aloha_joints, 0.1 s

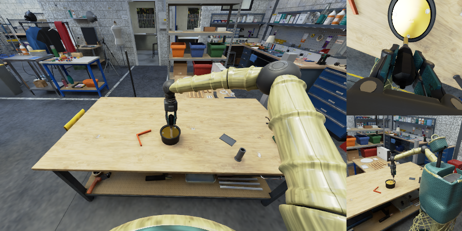R joints 110 17 61 86 118 74 49, 776 34 251, -14 -2 -99, 16 -99 0, 34. Torso joints 694. Base. Camera 137 2 796, 79 2 -61, 3 -100 0
[1.916, 0.289, 1.061, 1.501, 2.063, 1.299, 0.862, 0.30, 0.694, 0.000, 0.000, 0.000]

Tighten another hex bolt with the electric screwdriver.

[1.920, 0.306, 1.056, 1.526, 2.060, 1.294, 0.867, 0.13, 0.694, 0.000, 0.000, 0.000]
